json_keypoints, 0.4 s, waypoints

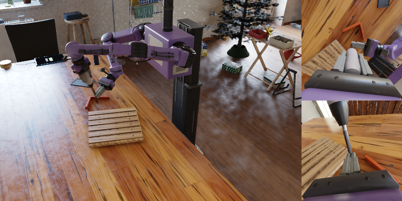R 518 -6 94, 78 45 -44, 50 -87 0, 2. L 572 24 237, -29 -19 -94, -81 -47 34, 37. Base. Camera 883 1519 987, -37 -77 -52, -90 43 0
{"right": {"points": [424.8, -60.1, 147.2, 512.9, 3.0, 94.4, 523.7, -16.0, 94.4]}, "left": {"points": [606.0, 46.8, 349.5, 548.7, 10.5, 246.5, 594.8, 37.5, 227.0]}, "base": [0.0, 0.0, 0.000]}

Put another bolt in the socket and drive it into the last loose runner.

{"right": {"points": [425.5, -59.2, 154.6, 514.6, 3.4, 103.2, 524.5, -13.9, 103.1]}, "left": {"points": [605.0, 46.0, 347.3, 551.1, 12.3, 242.8, 589.3, 34.7, 226.5]}, "base": [0.1, -0.1, 0.000]}
